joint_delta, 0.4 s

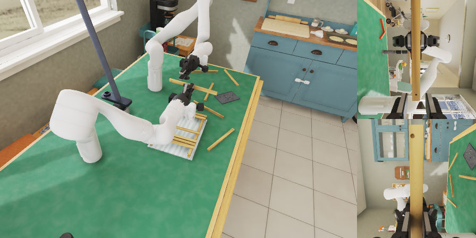R joints -37 54 -56 120 -76 50 64, 431 -24 330, 0 100 1, 0 1 -100, 15. L joints -52 53 -63 133 -71 47 66, 351 74 331, 0 -100 -1, 0 -1 100, 24. Camera 678 -801 889, -26 69 -67, 92 40 5

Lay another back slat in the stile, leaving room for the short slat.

R500500500500500500500497 L528506491505457477531500
